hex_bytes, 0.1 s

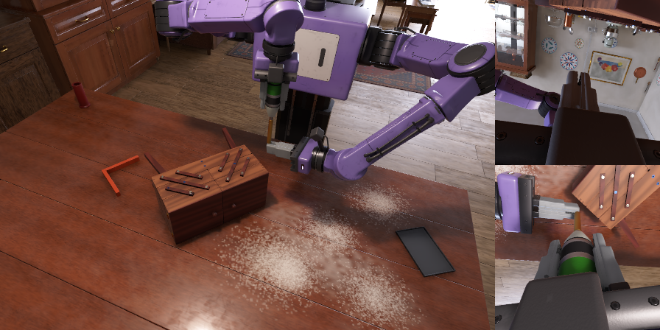R 74 414 662, 0 100 -1, -99 0 12, 37. L 84 555 657, -87 15 46, -47 0 -88, 2. Base. Camera 785, 2 69 73, 100 -3 0

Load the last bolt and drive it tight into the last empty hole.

7F97F77FB800800800B65800800800800800800FFF800800800
